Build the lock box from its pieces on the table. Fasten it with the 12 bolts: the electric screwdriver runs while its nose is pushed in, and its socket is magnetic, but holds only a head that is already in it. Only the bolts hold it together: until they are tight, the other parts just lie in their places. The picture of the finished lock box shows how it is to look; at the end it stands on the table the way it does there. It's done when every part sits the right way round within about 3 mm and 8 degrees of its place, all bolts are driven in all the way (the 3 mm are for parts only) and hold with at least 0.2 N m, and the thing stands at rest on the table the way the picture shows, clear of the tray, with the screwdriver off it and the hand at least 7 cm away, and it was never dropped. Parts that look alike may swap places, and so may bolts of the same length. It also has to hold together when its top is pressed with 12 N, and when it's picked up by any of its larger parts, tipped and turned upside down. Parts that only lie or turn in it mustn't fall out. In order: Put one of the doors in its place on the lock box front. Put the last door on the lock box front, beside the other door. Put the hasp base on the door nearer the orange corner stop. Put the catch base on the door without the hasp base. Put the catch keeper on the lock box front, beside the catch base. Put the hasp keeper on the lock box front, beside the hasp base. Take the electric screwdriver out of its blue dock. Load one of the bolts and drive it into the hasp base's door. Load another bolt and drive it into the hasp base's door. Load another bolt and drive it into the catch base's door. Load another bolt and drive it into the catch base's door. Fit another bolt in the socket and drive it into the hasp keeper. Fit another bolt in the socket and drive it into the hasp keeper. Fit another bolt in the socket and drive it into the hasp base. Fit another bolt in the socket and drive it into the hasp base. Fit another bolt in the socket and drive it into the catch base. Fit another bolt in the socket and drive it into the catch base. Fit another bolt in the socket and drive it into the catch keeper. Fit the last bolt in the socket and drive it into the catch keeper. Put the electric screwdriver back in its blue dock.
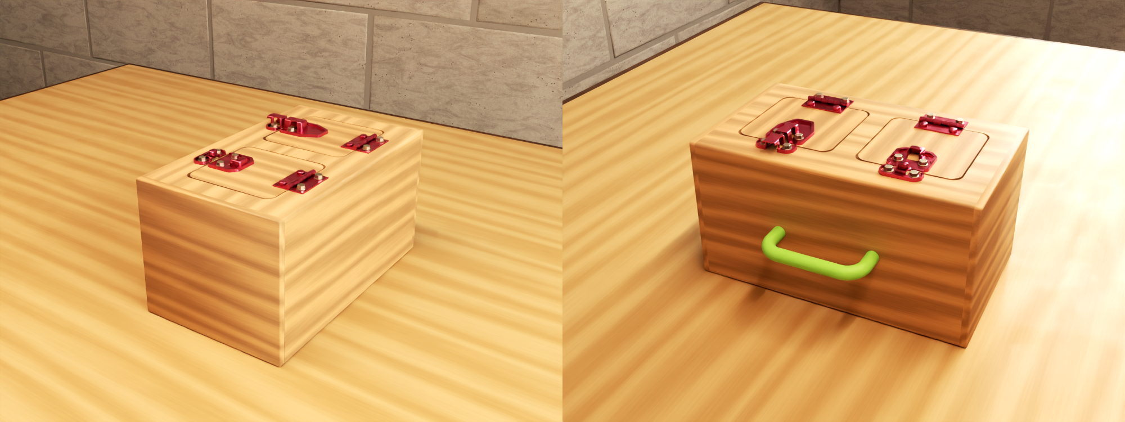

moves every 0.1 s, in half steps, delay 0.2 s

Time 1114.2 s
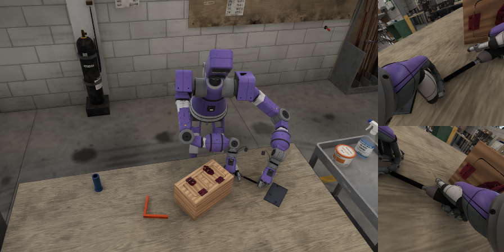C540 R579851541508600498474500404000t565596578i521530572m506527561r489524557e507796572 L618849526473596507533503594000t518460605i519445607m506455564r490457556e659787615

R505498496 Lt499502501i499499501
R508498498 Lt500498498i500502498r500500501
R511498499 L500506500m500500499
R509500496 Lt501496499i501504498r500500498
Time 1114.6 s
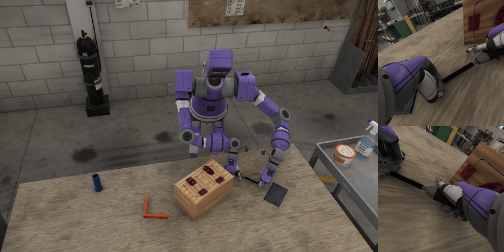C540 R580851541508600498474500404000t565596578i521530572m506527561r489524557e508796573 L618849526473596507533503594000t518460605i519445608m506457574r490460566e659787615

R511500495 Lm500500498
R514500496 Lr500500499
R513500499
hold
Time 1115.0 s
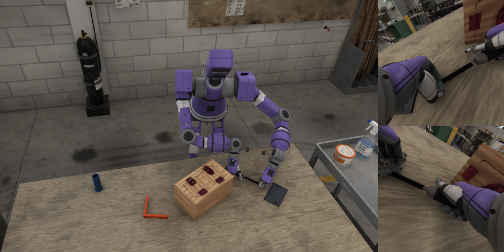C540 R582851540508600497473500404000t565596578i521530572m506527561r488524557e509796573 L618849526473596507533503594000t517459605i519445607m507457572r490460564e659787615

R506498499 Lt500499500i500503499
R502498499 Lt500499500i500501500
R496498502 Lt500501500i500499500
R492498506 Lt500502500i500498500
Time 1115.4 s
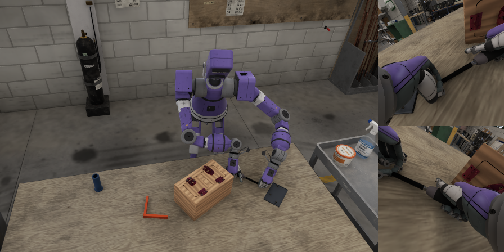C540 R582851540508600497473500404000t564596578i521530572m506527561r488524556e510796573 L619849526473596507533503594000t517459605i519445608m507457572r490460564e659787615

R487498506 Lt500503500i500498500
R483498506 Lt501503500i500497500
R479496507 Lt501503500i500496500
R481496507 Lt500503501
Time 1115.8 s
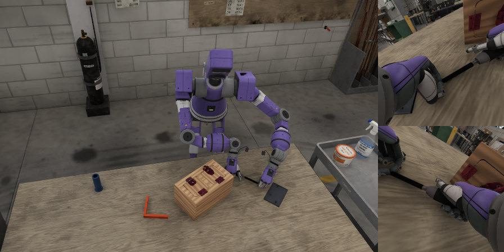C540 R579851541508600498473500404000t565596578i521530572m506527561r488524557e507797573 L618849526473596507533503594000t517461604i519444607m507457572r490460564e659787615

R486498504 Lt500503501
R495498503 Li499498501
R498498501
hold
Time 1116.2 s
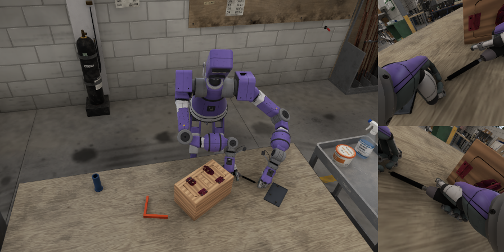C540 R576850542507600498474500404000t565596578i521530572m506527561r488524557e504797573 L618849526473596507533503594000t518463604i519441607m507457572r490460564e659787615

hold
R500498500 Li500499502
Lt499502502
hold
hold
Lt499501501
hold
hold
hold
hold
Lt499500501
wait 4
Lt499500500i499500500
hold
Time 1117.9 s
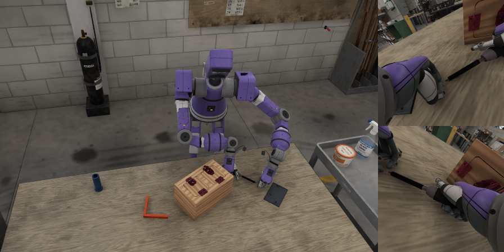C540 R576850542507600498474500404000t565596578i521530572m506527561r488524557e504797573 L618849526473596507533503594000t517463605i518441608m507457571r490460564e659787615

hold
hold
hold
Li501500500
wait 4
Li499500500
hold
hold
Lt500500501
hold
hold
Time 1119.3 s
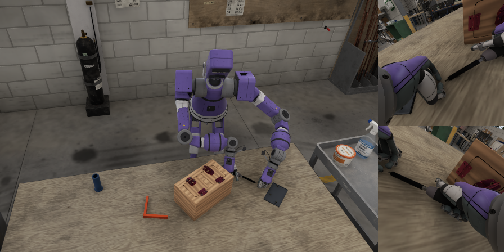C540 R576850542507600498474500404000t565596578i521530572m506527561r488524557e504797573 L618849526473596507533503594000t517463605i518441607m507457571r490460564e659787615

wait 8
Li501501500
R498496501 L500502500t500504502i500497500m500500501r500500501
R496494502 L500500500t500505502i500496500m500500502
R492488502499498503500 L503492501r500500502
R487480501500494504500 L506484499499502498500t500505502m500500502
R487468500503490505500e485480483 L515474495498504496500t500502500i499500500
R487458495504484509500 L525464488497506495500
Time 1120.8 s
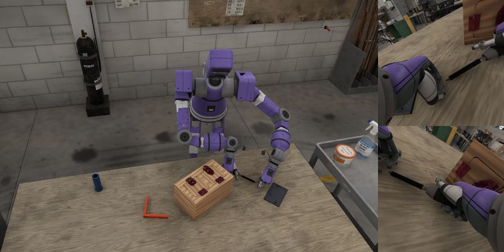C540 R575849542506600498475499403000t565596578i521530572m506527561r489524557e502796572 L618848526473596507533502594006t517467607i518437607m507457573r490460565e660786615

R489452494504478514500 L538456482497510493500
R492450493504474518500 L552452478498514490500
R495446489503472521500 L561450474497516488500
R495444489503470521500e501452469 L566448471497516488500
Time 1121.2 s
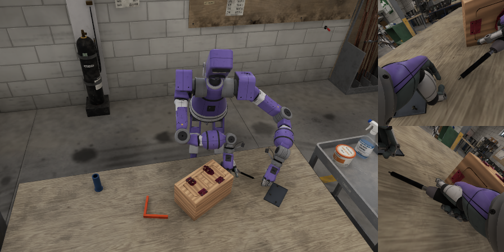C540 R572840542498600500488500401000t565596578i521530572m506527561r489524557e500790567 L625840524478597507539502592007t517469607i518437607m507457574r490460566e662781613

R496444491500470520500 L568448471496516486500
R496444491500470520500 L569448468494518487500
R497444493500470520500 L567448469494518487500
R494444492498470519500 L566450471494516487500
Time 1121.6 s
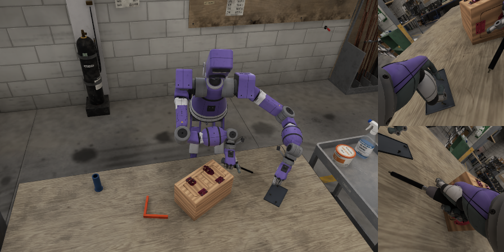C540 R570828540482598499511501401000t565596578i521530572m506527561r489524556e500780561 L640829517489599506551501586007t517469607i518437607m507457574r490460566e662777606

R494446492496472520500e499452478 L559456475495514489500
R492444493496470520500 L550462479494514492500
R495444494495470518500 L536472483495510494500
R495446494493472519500 L524482491497506495500
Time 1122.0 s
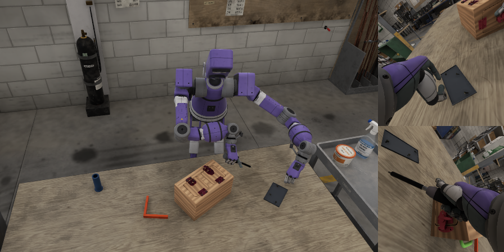C540 R568816537468594491533502406000t565596578i521530572m506527561r489524556e500770556 L654818511497600502561500579007t517469607i518437607m507457574r490460566e661773599

R494446492493472519500 L514490496
R492446493492470517500 L505498497
R489448490490470516500e483450488 L502500499499500498500
R488450488490470516500
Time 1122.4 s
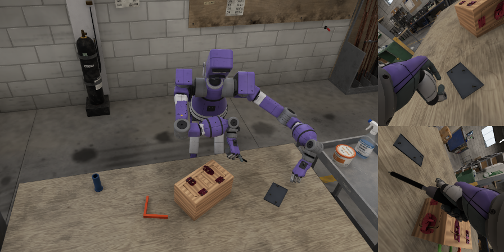C540 R566804535459588478553503415000t565596578i521530572m506527561r489524556e498761554 L659815509499600501564500577007t517469607i518437607m507457574r490460566e660771596

R485450487490470516500
R483452483489472514500
R480456481486472513500
R477454480486470513500
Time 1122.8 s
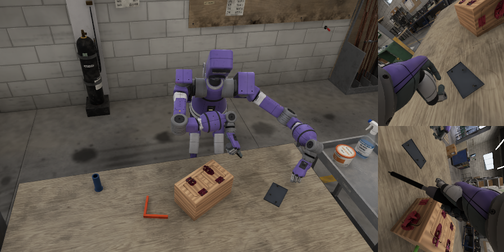C540 R563793532455580460570504429000t565596578i521530572m506527561r489524556e493751552 L659815509500600500564500577007t517469607i518437607m507457574r490460566e660772597

R475454481486470513500
R475456481485470511500e449460508
R477458480485470509500 Le502494499
R476456478484470508500
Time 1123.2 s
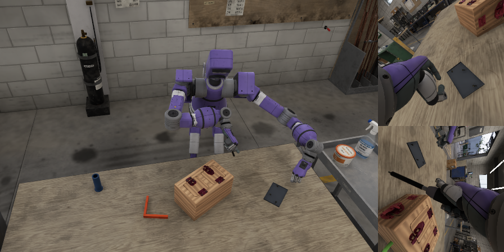C540 R558783527458570442584505446000t565596578i521530572m506527561r489524556e483743553 L659815509500600500564500577007t517469607i518437607m507457574r490460566e661772597

R476456476482470508500
R474458477482470508500
R474458477483472506500
R471460476482470504500
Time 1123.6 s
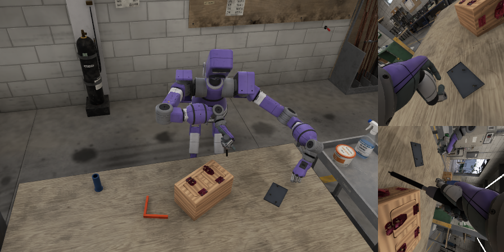C540 R554774521469558425594506466000t565596578i521530572m506527561r489524556e470737557 L659815509500600500564500577007t517469607i518437607m507457574r490460566e661771597

R470470474482470504500
R466476470482470504500
R465488468481472502500
R465498468483474501500
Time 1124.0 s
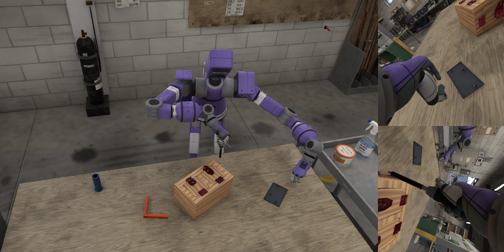C540 R548766515485546412599506486000t565596578i521530572m506527561r489524556e456737565 L659815509500600500564500577007t517469607i518437607m507457574r490460566e661771597

R471506471487478500500
R476510478490482498500
R486512489493488499500
R493510494 L500500500
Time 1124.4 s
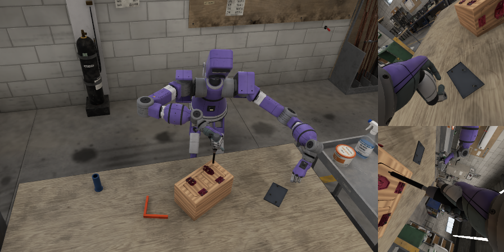C540 R542765509501535406600506503000t565596578i521530572m506527561r489524556e446740573 L659815509500600500564500577007t517469607i518437607m507457574r490460566e661771597

R499506498
hold
R500500500
hold
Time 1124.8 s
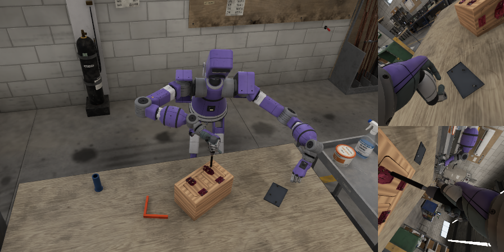C540 R541767507505532405600506507000t565596578i521530572m506527561r489524556e445742574 L659815509500600500564500577007t517469607i518437607m507457574r490460566e661771597

hold
hold
hold
hold
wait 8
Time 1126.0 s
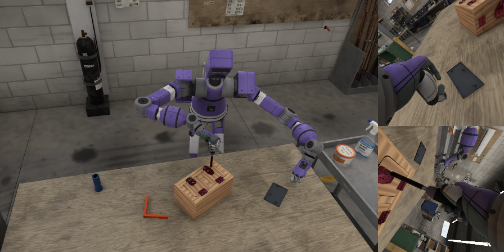C540 R541767507504532405600506507000t565596578i521530572m506527561r489524556e445742574 L659815509500600500564500577007t517469607i518437607m507457574r490460566e661771597

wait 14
R498502501
R496506500
R497510499
R500510500
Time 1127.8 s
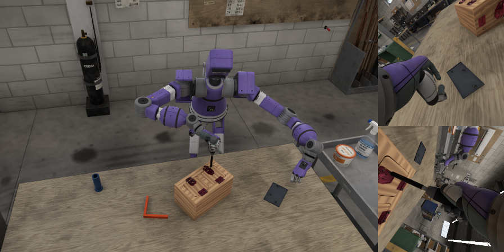C540 R541768507504532405600506507000t565596578i521530572m506527561r489524556e444742574 L659815509500600500564500577007t517469607i518437607m507457574r490460566e661771597

R501508502501498502500
R500504500
R500504500
R500504500502500499500
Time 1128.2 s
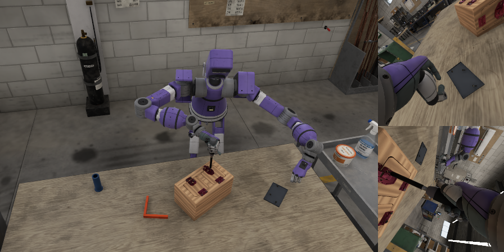C540 R540770507505532405599507508000t565596578i521530572m506527561r489524556e444743574 L659815509500600500564500577007t517469607i518437607m507457574r490460566e661771597

R501504502
R498504501
R498504501
R500504500
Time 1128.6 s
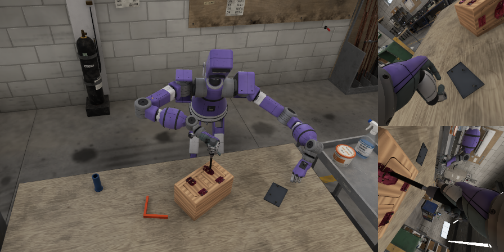C540 R540771507505532406599507508000t565596578i521530572m506527561r489524556e444744574 L659815509500600500564500577007t517469607i518437607m507457574r490460566e661771597

R500504500
R500504500
R500504500e500496500
R500498500
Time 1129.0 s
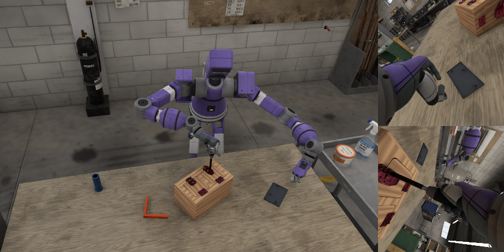C540 R540772507505532406599507508000t565596578i521530572m506527561r489524556e444745574 L659815509500600500564500577007t517469607i518437607m507457574r490460566e661771597

hold
hold
hold
hold
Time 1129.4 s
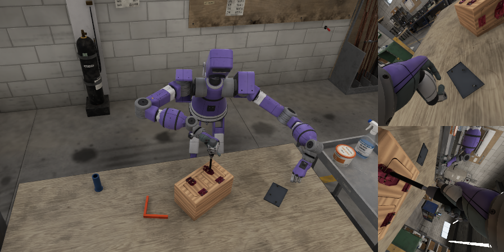C540 R540772507505533406599507508000t565596578i521530572m506527561r489524556e444744574 L659815509500600500564500577007t517469607i518437607m507457574r490460566e661771597

hold
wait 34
R501500502
R501502502500500500500
R501502502
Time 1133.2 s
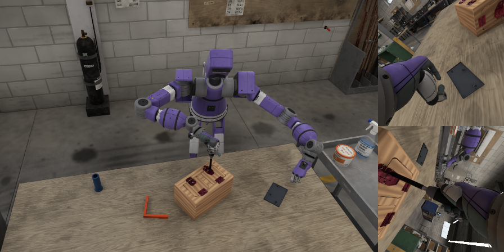C540 R540772507505532406599507508000t565596578i521530572m506527561r489524556e444744574 L659815509500600500564500577007t517469607i518437607m507457574r490460566e661771597

R499502503
R498502501
R497502499
R496502497
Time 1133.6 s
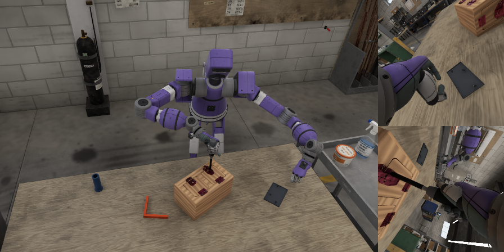C540 R540772507505532405599507508000t565596578i521530572m506527561r489524556e444744574 L659815509500600500564500577007t517469607i518437607m507457574r490460566e661771597

R498500496
R501500497
R504498498
R504498500
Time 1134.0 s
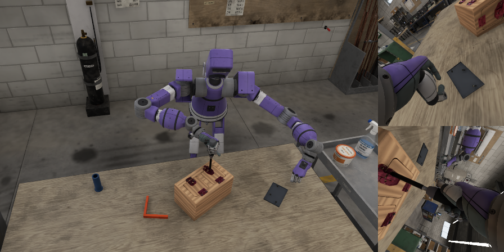C540 R540772507505533406600506508000t565596578i521530572m506527561r489524556e444744574 L659815509500600500564500577007t517469607i518437607m507457574r490460566e661771597

R504498503
R500498504
R498500505
R497500504
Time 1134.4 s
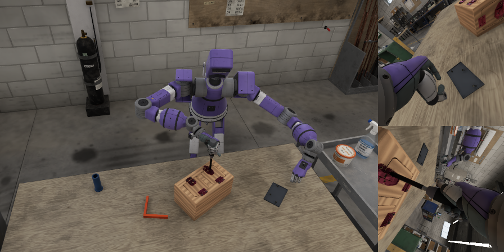C540 R541772507505532405599507508000t565596578i521530572m506527561r489524556e444744574 L659815509500600500564500577007t517469607i518437607m507457574r490460566e661771597

R496500500
R496500497
R500500496
R502500495
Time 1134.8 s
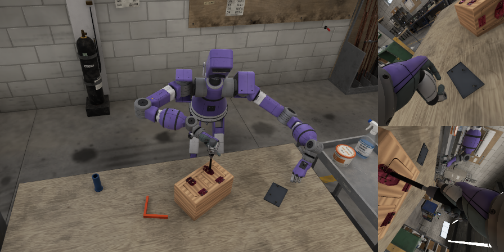C540 R540772507505532405599506508000t565596578i521530572m506527561r489524556e444745575 L659815509500600500564500577007t517469607i518437607m507457574r490460566e661771597

R503500496
R504500500
R501500502
R499500503
